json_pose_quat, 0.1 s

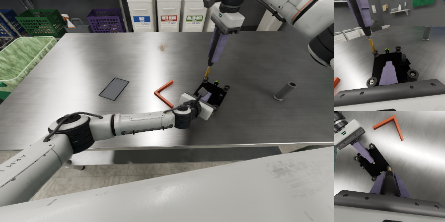R 600 -294 176, 1 0 -100, 100 3 1, 34. L 493 -270 44, 61 -68 -40, -75 -67 0, 0. Camera 140 -12 490, 55 -9 -83, -17 -99 0
{"right": {"position": [0.600, -0.294, 0.176], "rotation": [0.002, 0.697, 0.717, 0.003], "gripper": 0.034}, "left": {"position": [0.493, -0.270, 0.044], "rotation": [0.223, 0.763, -0.342, 0.501], "gripper": 0.000}}

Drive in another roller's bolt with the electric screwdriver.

{"right": {"position": [0.600, -0.294, 0.174], "rotation": [0.001, 0.697, 0.717, 0.004], "gripper": 0.024}, "left": {"position": [0.494, -0.269, 0.043], "rotation": [0.222, 0.765, -0.342, 0.499]}}
